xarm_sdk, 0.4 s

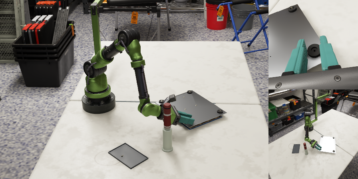R 457 -187 49, 87 28 -41, 31 -95 0, 26. Camera 422 -1718 1019, -12 87 -47, 99 11 -4
arm.set_servo_cartesian([457.0, -187.0, 49.3, 179.7, -65.9, 18.1])
arm.set_gripper_position(240)

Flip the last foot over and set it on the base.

arm.set_servo_cartesian([457.0, -187.9, 46.7, 179.9, -65.9, 17.9])
arm.set_gripper_position(204)
